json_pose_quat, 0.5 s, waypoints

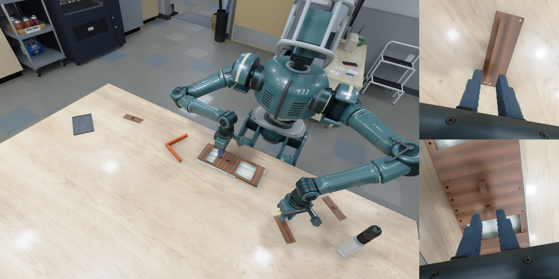R 312 -160 818, 0 0 -100, 100 3 0, 22. L 452 204 798, 0 0 -100, 70 -72 0, 22. Base. Camera 978 73 1612, -64 -29 -71, -49 87 9
{"right": {"position": [0.312, -0.160, 0.818], "rotation": [0.002, 0.696, 0.718, -0.001], "gripper": 0.022}, "left": {"position": [0.452, 0.204, 0.798], "rotation": [0.002, 0.927, 0.375, 0.002], "gripper": 0.022}, "base": [0.000, 0.000, 0.000]}

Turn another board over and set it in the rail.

{"right": {"position": [0.312, -0.159, 0.836], "rotation": [0.001, 0.696, 0.718, -0.002]}, "left": {"position": [0.451, 0.205, 0.776], "rotation": [0.002, 0.927, 0.375, 0.003]}}
